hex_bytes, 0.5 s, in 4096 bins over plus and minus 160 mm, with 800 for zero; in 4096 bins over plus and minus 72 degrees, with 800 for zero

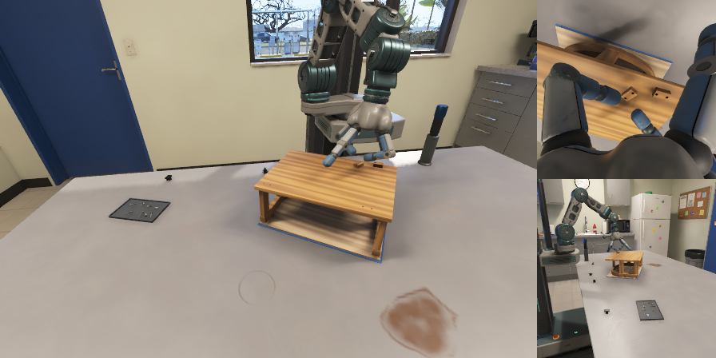R 231 304 591, -15 98 -10, 56 0 -83, 28, tips 0 -24 127, 124 0 138, 0 23 127, -124 0 138. Base. Camera 448, -2 51 86, 100 4 0

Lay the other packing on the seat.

84D80A8E5800800800D36800800800800800800800800800800800800800800800
